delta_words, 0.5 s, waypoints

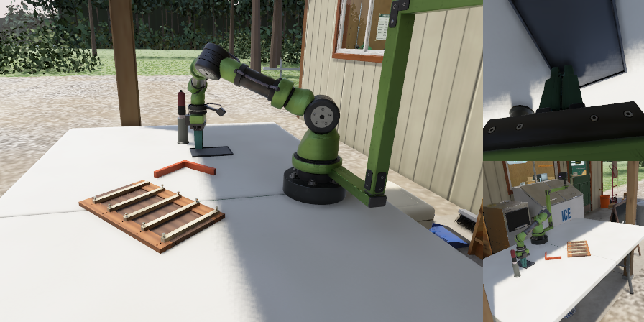R -151 363 1211, 0 100 1, -1 1 -100, 6. Camera 382, 1 33 94, 100 -2 0

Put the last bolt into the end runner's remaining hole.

R right 8 near 18 ccw 19 close 3
